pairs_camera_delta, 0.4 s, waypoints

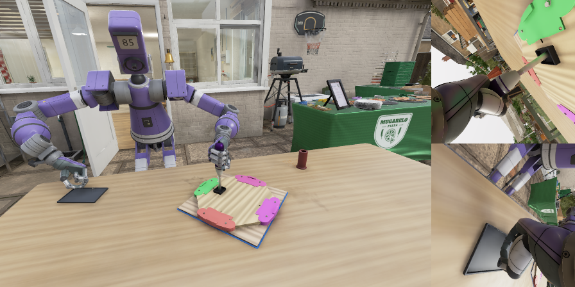R -548 184 784, 43 86 -28, 53 1 85, 0, tips 17 40 106, 19 50 107, 7 44 66, -10 41 59. L 50 71 673, 54 36 -76, 84 -26 48, 0, tips 35 -64 102, 20 -37 68, 6 -36 68, -9 -33 62. Base. Camera 464, -3 -93 -36

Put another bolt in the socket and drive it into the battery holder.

R: position x=+1 y=+0 z=+0 thumb thumb_x=+0 thumb_y=+3 thumb_z=-1 index index_x=+1 index_y=-3 index_z=-2 middle middle_x=+0 middle_y=+0 middle_z=+1 ring ring_x=+0 ring_y=+0 ring_z=+0 | L: position x=-1 y=+4 z=+2 rotation rx=-0.2 ry=+0.0 rz=-0.1 thumb thumb_x=-1 thumb_y=-2 thumb_z=-1 index index_x=+1 index_y=-7 index_z=-11 middle middle_x=+1 middle_y=-10 middle_z=-9 ring ring_x=-1 ring_y=-10 ring_z=-9 | base forward=+0 left=+0 turn_left=+0.0
